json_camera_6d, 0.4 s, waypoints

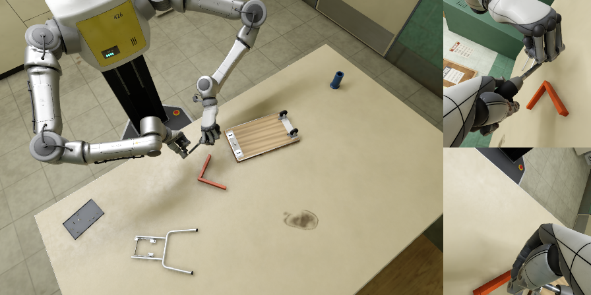R -149 32 1177, 58 72 39, 2 -49 87, 0, tips 19 44 123, 20 56 124, 7 48 74, -11 45 66. L -21 -33 1182, 43 72 55, 32 -69 65, 0, tips 25 -81 121, 25 -83 101, 6 -54 88, -12 -42 79. Base. Camera 1894, -5 -47 -88
{"right": {"position": [-0.149, 0.032, 1.177], "rotation": [-0.814, 0.497, 0.299, 0.022, -0.489, 0.872], "gripper": 0.000, "thumb": [0.019, 0.044, 0.123], "index": [0.020, 0.056, 0.124], "middle": [0.007, 0.048, 0.074], "ring": [-0.011, 0.045, 0.066]}, "left": {"position": [-0.021, -0.033, 1.182], "rotation": [-0.847, 0.104, 0.522, 0.317, -0.688, 0.652], "gripper": 0.000, "thumb": [0.025, -0.081, 0.121], "index": [0.025, -0.083, 0.101], "middle": [0.006, -0.054, 0.088], "ring": [-0.012, -0.042, 0.079]}, "base": [0.000, 0.000, 0.000]}

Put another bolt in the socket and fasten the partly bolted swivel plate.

{"right": {"position": [-0.146, 0.029, 1.176], "rotation": [-0.816, 0.494, 0.300, 0.020, -0.494, 0.869], "gripper": 0.000, "thumb": [0.020, 0.046, 0.122], "index": [0.021, 0.053, 0.122], "middle": [0.007, 0.048, 0.074], "ring": [-0.011, 0.045, 0.066]}, "left": {"position": [-0.021, -0.034, 1.181], "rotation": [-0.848, 0.103, 0.519, 0.317, -0.687, 0.654], "gripper": 0.000, "thumb": [0.029, -0.095, 0.110], "index": [0.025, -0.078, 0.099], "middle": [0.006, -0.054, 0.084], "ring": [-0.012, -0.043, 0.074]}, "base": [-0.001, 0.000, 0.000]}
